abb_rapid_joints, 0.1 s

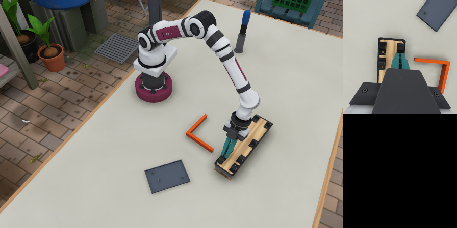R joints 15 48 86 -41 55 89, 435 -200 824, -6 -32 -94, -98 18 0, 5. Camera 539 -804 1764, -31 55 -78, 87 49 1
MoveAbsJ [15.1,48.4,85.8,-41.3,55.2,89.3], vmax, fine, tool0;
g_MoveTo 5.2;

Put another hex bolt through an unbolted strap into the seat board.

MoveAbsJ [15.0,48.8,85.7,-41.2,55.0,89.5], vmax, fine, tool0;
